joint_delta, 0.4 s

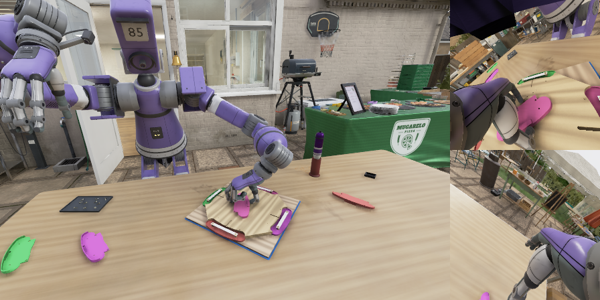R joints 131 35 -65 93 -112 99 -128, 583 -125 386, 0 0 -100, 100 0 0, 96, tips 15 -12 123, 21 106 124, 4 106 125, -13 107 122. L joints 68 54 -38 78 102 -92 -95, 456 302 24, -1 -6 -100, 26 96 -6, 37, tips 15 -11 113, 15 -83 114, 6 -44 74, -10 -40 66. Torso joints 371. Base. Camera 1048 123 464, -91 19 -36, 22 98 -3

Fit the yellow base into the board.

L500498500495503497497477t501484496i502517495m500500497r500500497 B500500500
